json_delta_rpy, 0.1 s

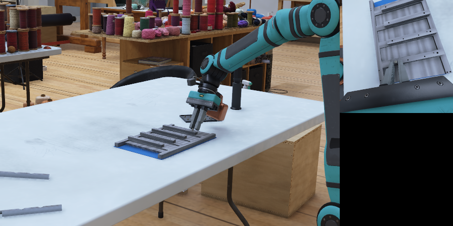R 648 -99 41, 2 52 -85, 100 -5 -1, 12. Base. Camera -322 1526 572, 54 -81 -25, -83 -56 2

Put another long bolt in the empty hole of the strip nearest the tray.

{"arm": {"position": {"x": -0.1, "y": -0.2, "z": 5.1}, "grip": 0.13}}
